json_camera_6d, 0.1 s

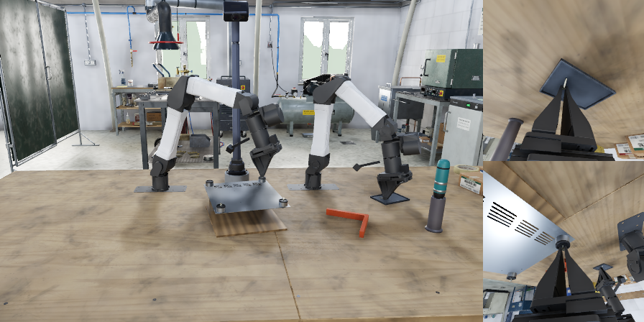R 70 42 1296, 36 92 14, 32 -27 91, 6. L 518 127 1346, 18 98 9, 71 -19 67, 6. Camera 502, 0 -96 -27
{"right": {"position": [0.070, 0.042, 1.296], "rotation": [-0.875, 0.284, 0.391, 0.320, -0.266, 0.909], "gripper": 0.006}, "left": {"position": [0.518, 0.127, 1.346], "rotation": [-0.677, 0.054, 0.734, 0.715, -0.191, 0.673], "gripper": 0.006}}

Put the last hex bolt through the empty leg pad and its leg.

{"right": {"position": [0.071, 0.043, 1.297], "rotation": [-0.874, 0.289, 0.392, 0.320, -0.266, 0.909], "gripper": 0.000}, "left": {"position": [0.518, 0.127, 1.346], "rotation": [-0.676, 0.054, 0.735, 0.715, -0.191, 0.672], "gripper": 0.004}}
